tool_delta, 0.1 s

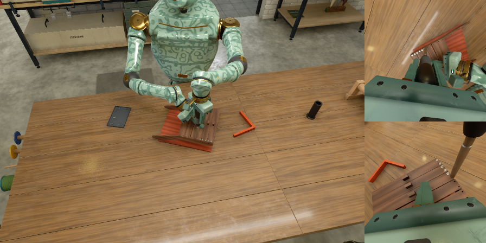R 95 976 791, 65 64 -41, -53 0 -85, 0. L 74 840 725, -1 100 0, -57 0 82, 34. Base. Camera 1068, 0 77 64, 100 0 0

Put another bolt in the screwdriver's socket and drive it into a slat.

R500500500500500500504 L502500500500500500466 B500500500
